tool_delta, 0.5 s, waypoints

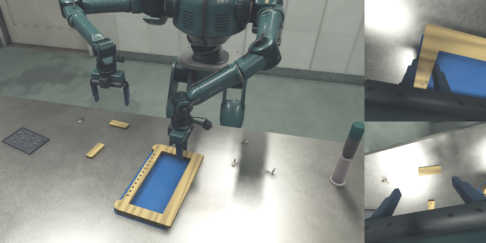R -266 711 1068, 0 100 0, 97 0 -23, 110. L -3 809 881, 0 100 0, -35 0 -94, 31. Base. Camera 832, 0 61 80, 100 0 0

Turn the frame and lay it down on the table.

R500500500500500500500 L510506459500500519469 B500500500
